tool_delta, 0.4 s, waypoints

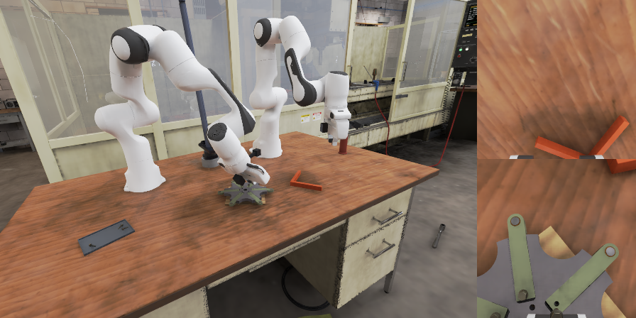R 25 401 815, 37 84 41, 74 0 -67, 8. L 394 302 957, 0 100 0, -3 0 -100, 30. Camera 473, -2 35 94, 100 6 0

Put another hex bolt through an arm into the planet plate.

R490501515500500500492 L500500500
